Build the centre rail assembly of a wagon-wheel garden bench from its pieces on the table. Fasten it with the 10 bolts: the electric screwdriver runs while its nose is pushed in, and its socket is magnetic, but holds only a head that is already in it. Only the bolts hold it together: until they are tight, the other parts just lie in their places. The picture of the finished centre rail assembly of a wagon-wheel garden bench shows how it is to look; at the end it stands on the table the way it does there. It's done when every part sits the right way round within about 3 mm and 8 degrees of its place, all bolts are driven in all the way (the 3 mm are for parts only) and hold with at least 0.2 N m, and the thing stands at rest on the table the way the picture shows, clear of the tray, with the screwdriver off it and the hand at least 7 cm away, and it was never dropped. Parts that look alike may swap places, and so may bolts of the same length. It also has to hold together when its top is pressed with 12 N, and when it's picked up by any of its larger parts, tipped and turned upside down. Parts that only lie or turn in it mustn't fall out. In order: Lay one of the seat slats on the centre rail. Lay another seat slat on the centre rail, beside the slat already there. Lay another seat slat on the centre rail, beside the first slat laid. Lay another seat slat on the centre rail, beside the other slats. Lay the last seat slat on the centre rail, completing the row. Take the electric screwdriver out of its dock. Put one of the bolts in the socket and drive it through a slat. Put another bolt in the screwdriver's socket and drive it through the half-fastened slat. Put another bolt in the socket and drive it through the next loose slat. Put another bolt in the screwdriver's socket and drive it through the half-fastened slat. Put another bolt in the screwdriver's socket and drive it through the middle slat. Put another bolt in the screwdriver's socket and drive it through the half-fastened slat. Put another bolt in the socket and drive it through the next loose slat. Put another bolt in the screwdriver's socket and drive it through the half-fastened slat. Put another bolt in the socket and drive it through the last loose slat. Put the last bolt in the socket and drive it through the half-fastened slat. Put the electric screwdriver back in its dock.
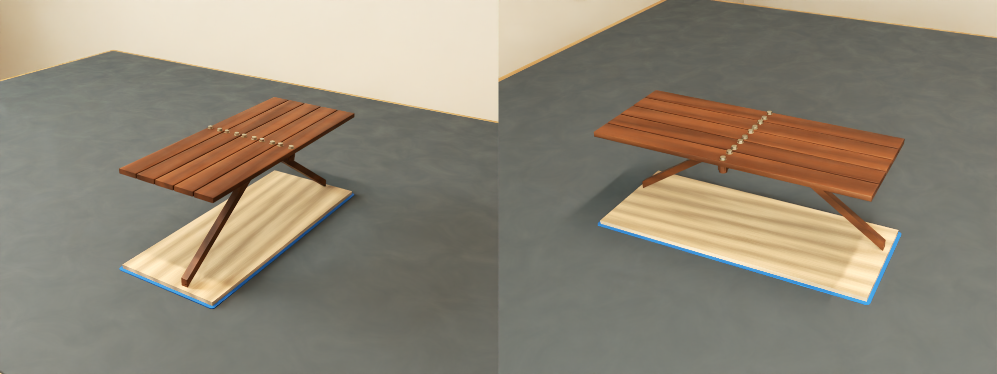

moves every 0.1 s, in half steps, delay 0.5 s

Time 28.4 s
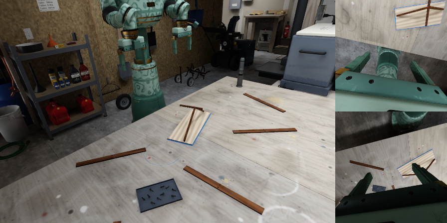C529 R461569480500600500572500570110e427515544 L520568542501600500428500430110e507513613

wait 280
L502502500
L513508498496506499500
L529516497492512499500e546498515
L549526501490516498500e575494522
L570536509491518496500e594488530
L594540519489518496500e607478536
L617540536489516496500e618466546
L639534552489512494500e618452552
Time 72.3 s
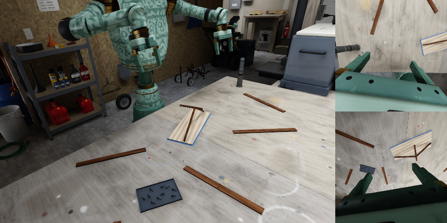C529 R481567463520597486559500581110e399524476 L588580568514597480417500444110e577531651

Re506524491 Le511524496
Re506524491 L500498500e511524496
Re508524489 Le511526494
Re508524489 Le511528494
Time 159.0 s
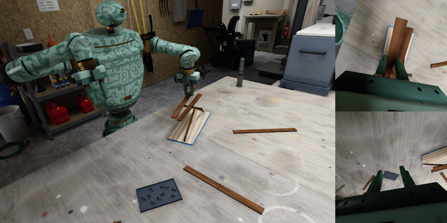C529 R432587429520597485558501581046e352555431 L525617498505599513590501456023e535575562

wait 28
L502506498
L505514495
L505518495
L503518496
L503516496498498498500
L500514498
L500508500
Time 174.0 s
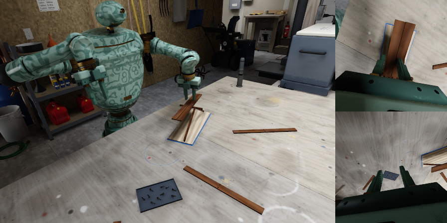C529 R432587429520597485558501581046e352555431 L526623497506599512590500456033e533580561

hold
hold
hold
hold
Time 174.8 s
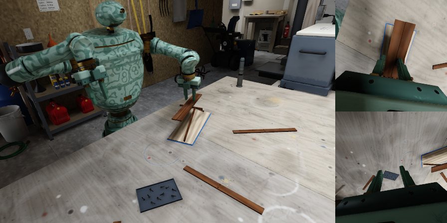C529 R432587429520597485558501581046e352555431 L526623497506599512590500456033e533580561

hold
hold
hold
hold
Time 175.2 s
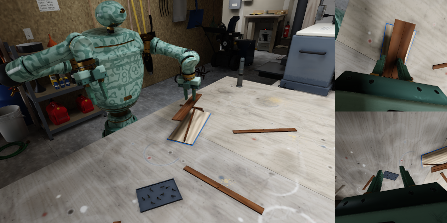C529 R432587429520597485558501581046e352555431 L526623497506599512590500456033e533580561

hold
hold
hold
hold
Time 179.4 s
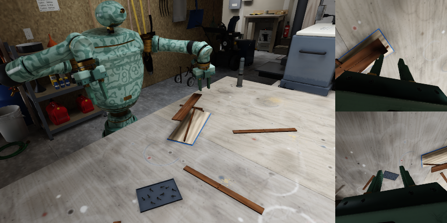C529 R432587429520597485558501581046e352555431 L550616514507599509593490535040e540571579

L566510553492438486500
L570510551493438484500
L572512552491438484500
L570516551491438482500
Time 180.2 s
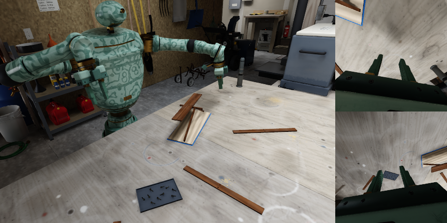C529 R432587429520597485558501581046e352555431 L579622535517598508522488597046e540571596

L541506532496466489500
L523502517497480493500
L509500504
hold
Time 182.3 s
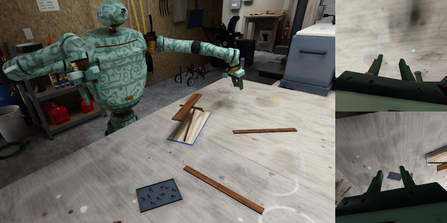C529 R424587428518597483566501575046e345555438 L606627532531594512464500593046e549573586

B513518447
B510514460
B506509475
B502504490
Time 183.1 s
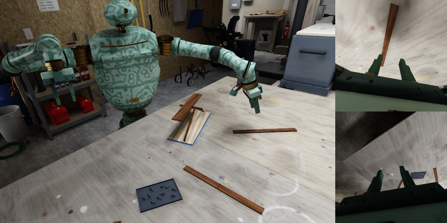C529 R396587430510597477589501546046e325555469 L603627462533594500500500600046e569573533

L500498502
hold
hold
hold
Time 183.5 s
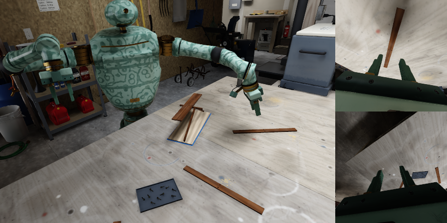C529 R394587431510597477590501544046e325555471 L602627459533594499502500600046e570573530

hold
hold
hold
hold
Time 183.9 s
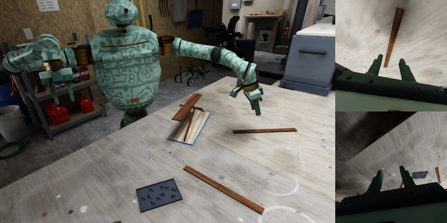C529 R394587431510597477590501544046e325555471 L602627459533594499502500600046e570573530

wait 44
L500508502
L498522502
L498542500
L498562498
L498564498
L496550499
L496530501
hold
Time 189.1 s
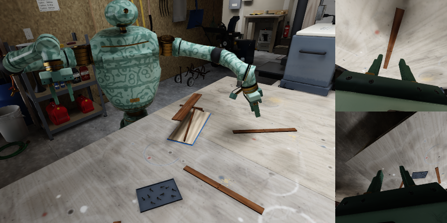C529 R394587431510597477590501544046e325555471 L602630459533594499502500600046e570574530

L500502500
hold
hold
hold
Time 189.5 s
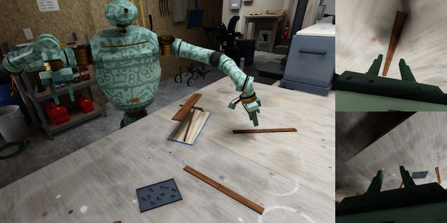C529 R394587431510597477590501544046e325555471 L601642459533595499502500600046e568579529

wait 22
L500506502500500500493
L498522500
L498532500
L500534500
L500532500500500500497
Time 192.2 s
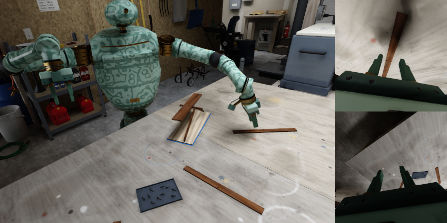C529 R394587431510597477590501544046e325555471 L601643459533594499502500600046e568579529

L500530500500500500507
L498522500
L500510502
L500502502
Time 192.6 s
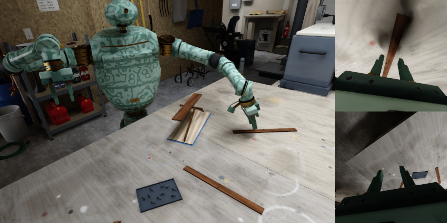C529 R394587431510597477590501544046e325555471 L601647458533594499502500600039e567581528

hold
hold
hold
hold
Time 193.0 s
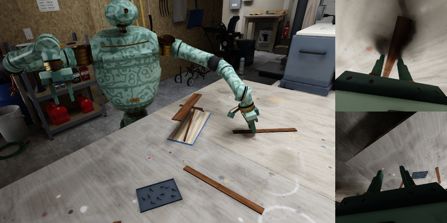C529 R394587431510597477590501544046e325555471 L601653458533595500502500600036e566584526

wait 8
L500500502
L500504502
L500506502
L500498500
hold
hold
L500500502
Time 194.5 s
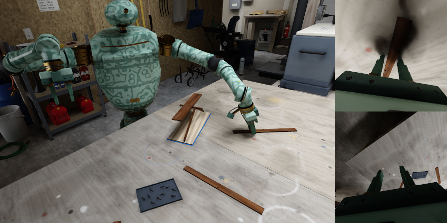C529 R394587431510597477590501544046e325555471 L601654458533595499502500600036e566584527

hold
hold
hold
hold
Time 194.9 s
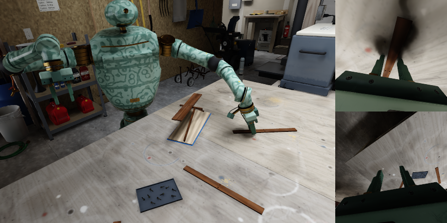C529 R394587431510597477590501544046e325555471 L601654458533595499502500600036e566584526

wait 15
L500498502
L500496502500500498474
hold
hold
hold
L500498500500500500490
L500498500500500500490
L500498500500500500490
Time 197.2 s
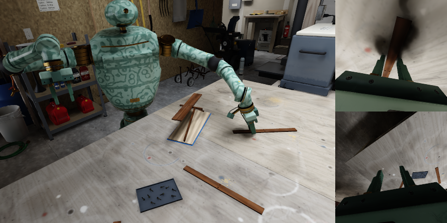C529 R394587431510597477590501544046e325555471 L601654459533594499502500600024e566584527

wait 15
L500494502
L498480502
L496466501498500502500
L490456500497496504500
L477452502495488505500
L455456504492478511500
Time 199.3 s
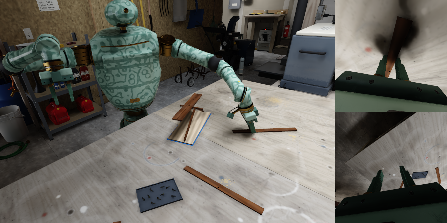C529 R394587431510597477590501544046e325555471 L601654458533594500502500600023e566584527

L432460506489470516500
L413458506490464521500
L403454507492458521500
L403454509494456519500
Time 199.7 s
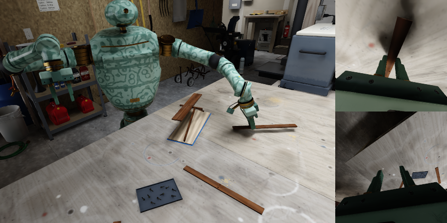C529 R394587431510597477590501544046e325555471 L600646459532595499500501600023e567581529

L404454511499458518500
L405452509501458514500
L401448506504458511500
L401448506509458508500
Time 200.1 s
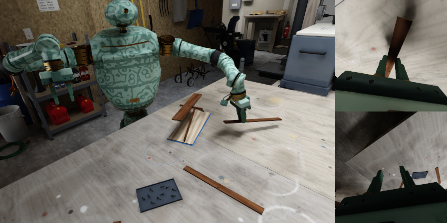C529 R394587431510597477590501544046e325555471 L584637460522598497476508597023e570578533

L401448506511458506500
L403448509512460502500
L402446511513460496500
L406450511514462492500
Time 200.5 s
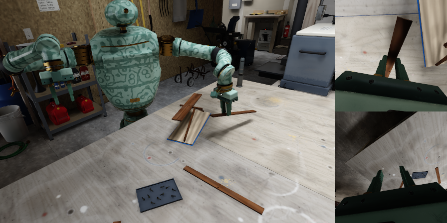C529 R394587431510597477590501544046e325555471 L564627461512599501447506584023e571573532

L417462509514466492500
L438490507512472492500
L460512505507480493500
L479526502505490497500
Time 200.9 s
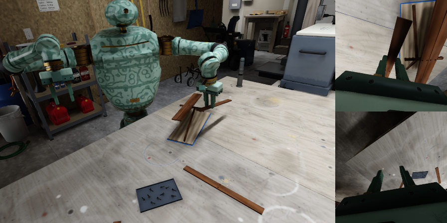C529 R394587431510597477590501544046e325555471 L544616463508599510424499565023e568566525

L492526501
L498516500
hold
hold
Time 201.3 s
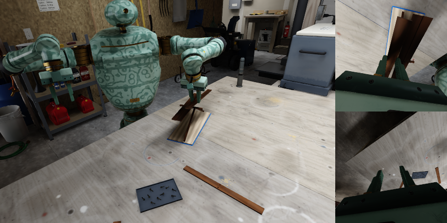C529 R394587431510597477590501544046e325555471 L529611465511597521411500546023e563557514

hold
hold
hold
hold
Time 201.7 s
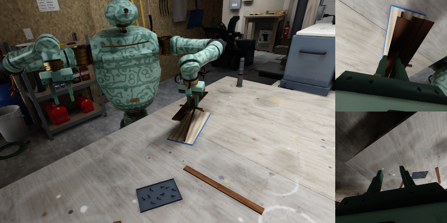C529 R394587431510597477590501544046e325555471 L527616465511597523410500544023e561558512

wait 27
L498504502
L494514501
L489520502
L489522502
L493520503
L498520502
L500516502
hold
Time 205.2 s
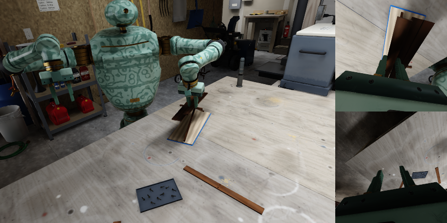C529 R394587431510597477590501544046e325555471 L526618465511597522410500544023e561559512

hold
hold
hold
hold
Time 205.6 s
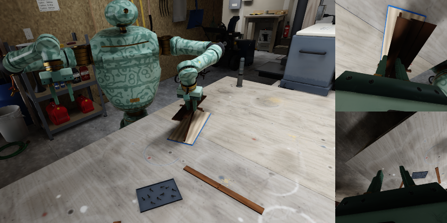C529 R394587431510597477590501544046e325555471 L525622465511597523410500544023e560562511

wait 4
L502502500
L502504500
hold
L500504502
L500498500
L500498500
hold
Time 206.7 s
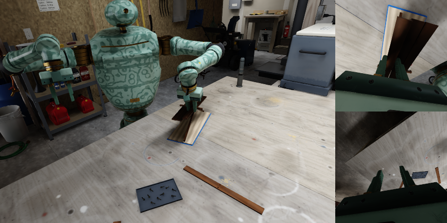C529 R394587431510597477590501544046e325555471 L525623465511597522410500544023e560563511

hold
hold
hold
hold
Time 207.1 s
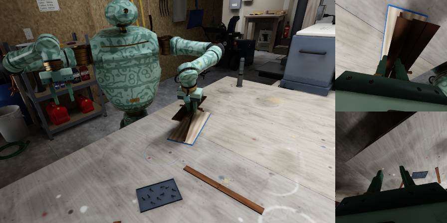C529 R394587431510597477590501544046e325555471 L526624465511597523410500544023e560563511

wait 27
L498498502
L496498501
L496498499
L498498500
hold
hold
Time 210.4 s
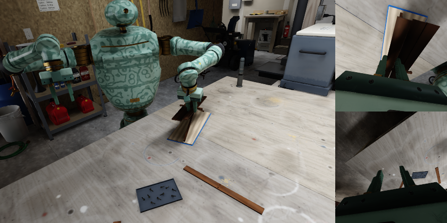C529 R394587431510597477590501544046e325555471 L526623465511597522410500544023e560563511

hold
hold
hold
hold
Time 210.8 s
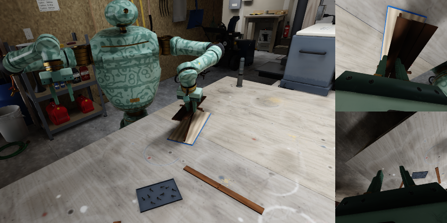C529 R394587431510597477590501544046e325555471 L525623465511597522410500544023e560563511

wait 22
L500498502500500500515
L500498502500500500510
hold
L500500500
hold
hold
hold
hold
hold
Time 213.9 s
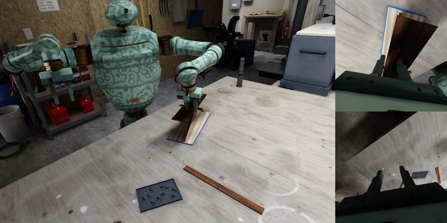C529 R394587431510597477590501544046e325555471 L525623465511597522410500544033e560563511

hold
hold
hold
hold
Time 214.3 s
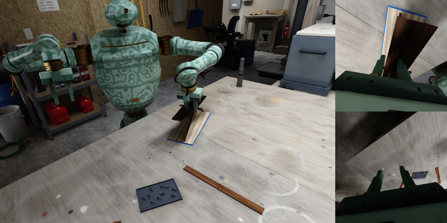C529 R394587431510597477590501544046e325555471 L525623465511597523410500544033e560563511

hold
hold
hold
hold
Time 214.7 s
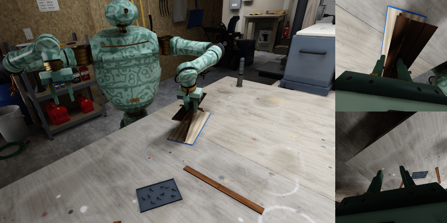C529 R394587431510597477590501544046e325555471 L525623465511597523410500544033e560563511

hold
hold
hold
hold
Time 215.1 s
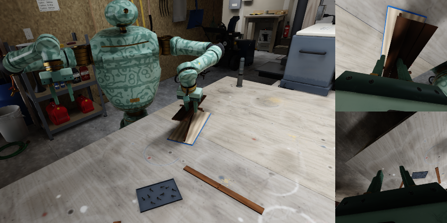C529 R394587431510597477590501544046e325555471 L525623465511597523410500544033e560563511

hold
hold
hold
hold
